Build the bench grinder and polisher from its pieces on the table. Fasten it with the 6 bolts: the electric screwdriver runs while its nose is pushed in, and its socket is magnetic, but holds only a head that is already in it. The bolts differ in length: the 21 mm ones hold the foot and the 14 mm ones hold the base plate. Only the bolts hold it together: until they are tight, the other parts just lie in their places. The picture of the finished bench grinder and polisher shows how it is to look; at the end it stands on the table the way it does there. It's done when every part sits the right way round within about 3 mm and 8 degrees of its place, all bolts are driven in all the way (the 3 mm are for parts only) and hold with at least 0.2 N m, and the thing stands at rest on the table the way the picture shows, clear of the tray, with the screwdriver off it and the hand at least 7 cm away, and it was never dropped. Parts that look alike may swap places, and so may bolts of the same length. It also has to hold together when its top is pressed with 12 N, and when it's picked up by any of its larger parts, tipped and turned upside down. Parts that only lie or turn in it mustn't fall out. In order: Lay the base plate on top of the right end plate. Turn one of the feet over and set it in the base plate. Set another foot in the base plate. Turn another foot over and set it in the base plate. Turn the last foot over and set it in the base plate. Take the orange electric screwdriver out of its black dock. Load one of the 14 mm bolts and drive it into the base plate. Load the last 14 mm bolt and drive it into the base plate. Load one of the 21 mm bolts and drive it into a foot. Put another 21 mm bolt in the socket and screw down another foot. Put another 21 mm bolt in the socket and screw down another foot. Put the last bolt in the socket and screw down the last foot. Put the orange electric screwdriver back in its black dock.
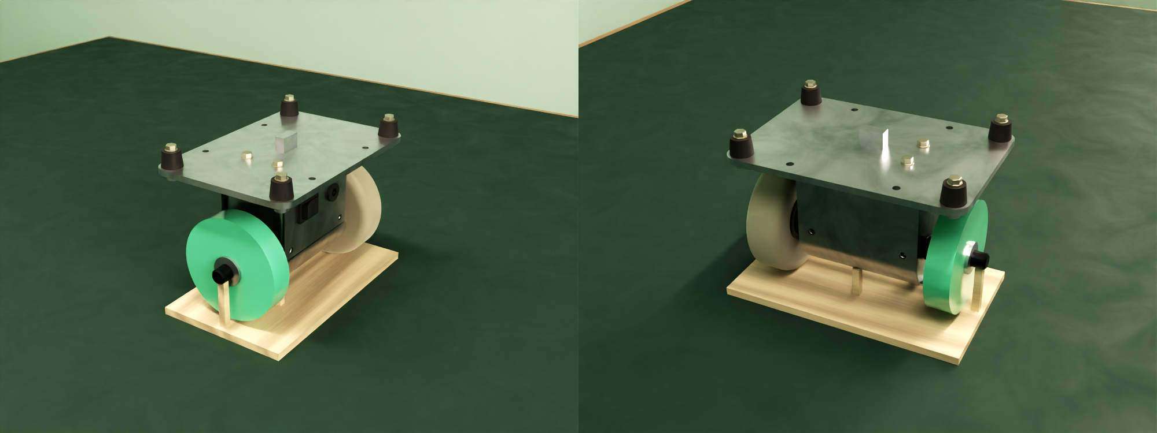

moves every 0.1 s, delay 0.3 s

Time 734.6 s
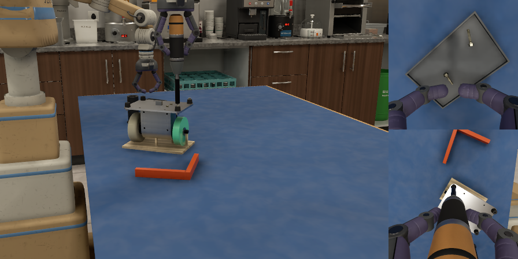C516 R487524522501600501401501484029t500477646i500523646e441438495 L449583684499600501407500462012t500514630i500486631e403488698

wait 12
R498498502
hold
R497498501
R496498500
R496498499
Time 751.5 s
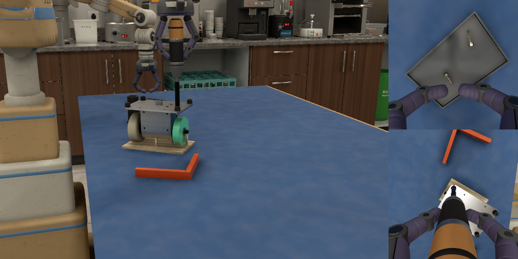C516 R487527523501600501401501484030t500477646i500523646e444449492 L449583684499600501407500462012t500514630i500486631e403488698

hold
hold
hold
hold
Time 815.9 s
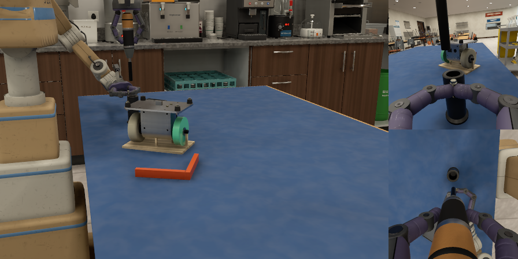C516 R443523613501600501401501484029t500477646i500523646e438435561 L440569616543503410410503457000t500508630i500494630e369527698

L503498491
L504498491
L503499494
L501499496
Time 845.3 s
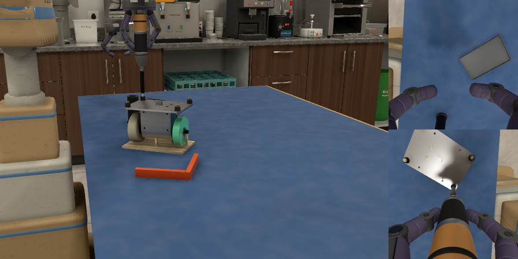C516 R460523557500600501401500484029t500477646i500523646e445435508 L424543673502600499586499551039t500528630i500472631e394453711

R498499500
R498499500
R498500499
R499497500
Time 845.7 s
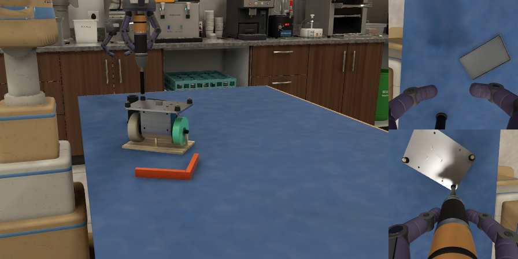C516 R460524557500600501401500484029t500477646i500523646e445435508 L424543673502600499586499551039t500528630i500472631e394453711

R499497500
hold
hold
hold
hold
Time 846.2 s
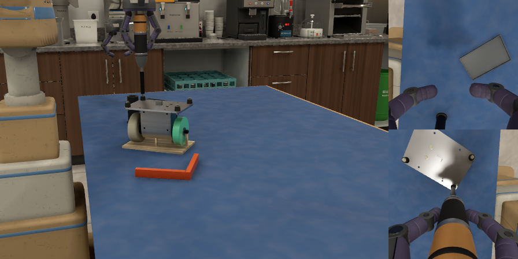C516 R460524557500600501401500484029t500477646i500523646e445435508 L424543673502600499586499551039t500528630i500472631e394453711

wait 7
R499498500
hold
R498499501
R497499501
R496498500
R497498499
R498498498
R499498497
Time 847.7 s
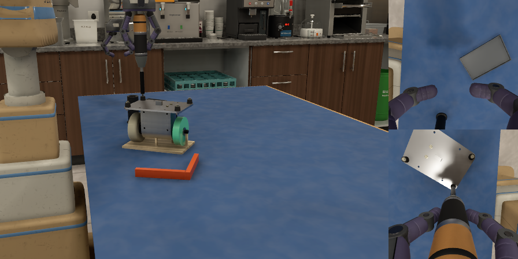C516 R460524558500600501401500484029t500477646i500523646e445435509 L424543673502600499586499551039t500528630i500472631e394453711

hold
R500498499
R501498500
R501498501
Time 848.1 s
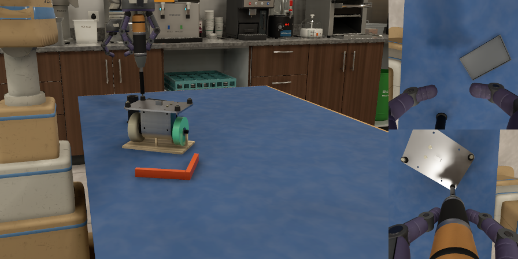C516 R459524557500600501401500484029t500477646i500523646e445435508 L424543673502600499586499551039t500528630i500472631e394453711

R499498502
hold
R497498500
hold
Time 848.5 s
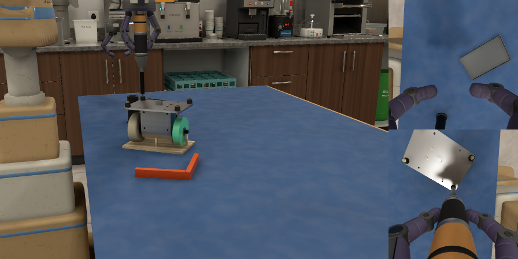C516 R460524557500600501401500484029t500477646i500523646e445436508 L424543673502600499586499551039t500528630i500472631e394453711

hold
hold
hold
hold
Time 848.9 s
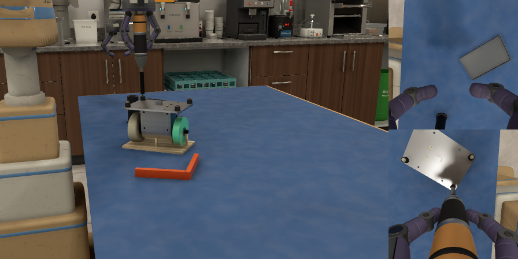C516 R460524557500600501401500484029t500477646i500523646e445435508 L424543673502600499586499551039t500528630i500472631e394453711

Re514534495
hold
hold
hold
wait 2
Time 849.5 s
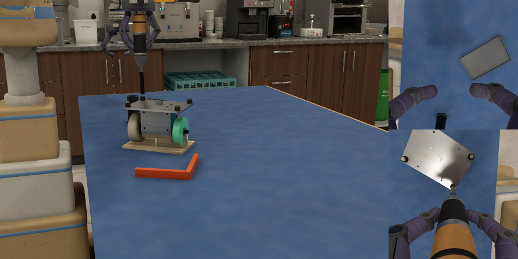C516 R460524557500600501401500484029t500477646i500523646e449444506 L424543673502600499586499551039t500528630i500472631e394453711

hold
hold
hold
hold
hold
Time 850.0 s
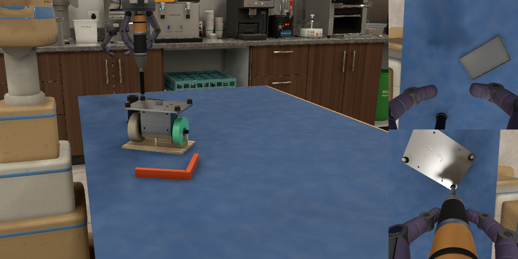C516 R460524557500600501401500484029t500477646i500523646e449444507 L424543673502600499586499551039t500528630i500472631e394453711

R499499500
R499500500
hold
R498501499
hold
hold
R499501500
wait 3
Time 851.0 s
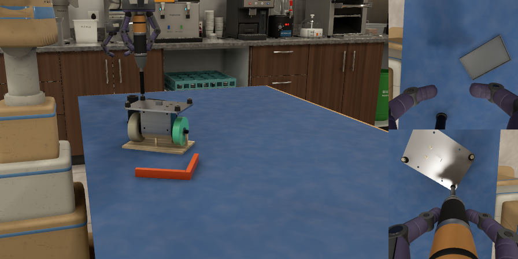C516 R460524557500600501401500484029t500477646i500523646e449444507 L424543673502600499586499551039t500528630i500472631e394453711

R499501499
hold
hold
R498501500
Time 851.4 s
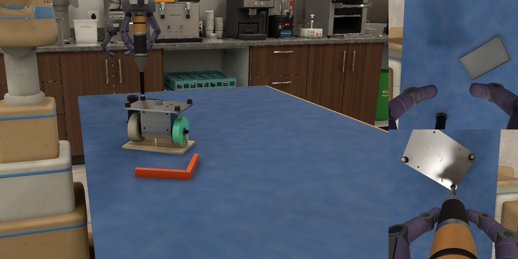C516 R460525558500600501401500484029t500477646i500523646e449444507 L424543673502600499586499551039t500528630i500472631e394453711

hold
hold
R499501499
hold
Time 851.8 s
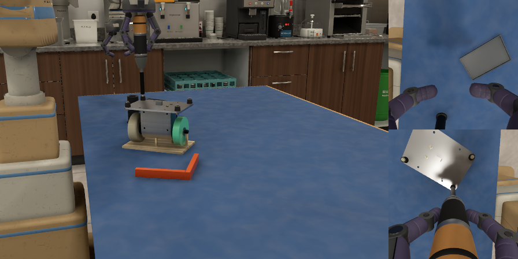C516 R460525557500600501401500484029t500477646i500523646e449444507 L424543673502600499586499551039t500528630i500472631e394453711

hold
hold
R498501500
hold
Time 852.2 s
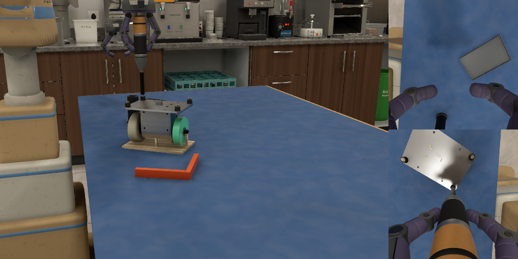C516 R460525557500600501401500484029t500477646i500523646e449445507 L424543673502600499586499551039t500528630i500472631e394453711

R499501500
R499501499
hold
hold
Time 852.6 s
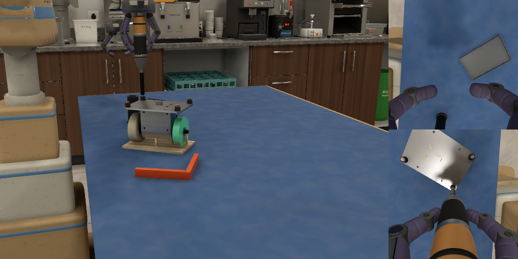C516 R460525557500600501401500484029t500477646i500523646e449445507 L424543673502600499586499551039t500528630i500472631e394453711

R499501500
hold
R498501500
Rt500523491
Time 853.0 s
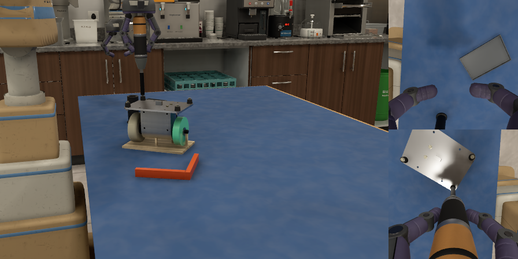C516 R460525557500600501401500484029t500477646i500523646e449445507 L424543673502600499586499551039t500528630i500472631e394453711

hold
R499501499
hold
hold
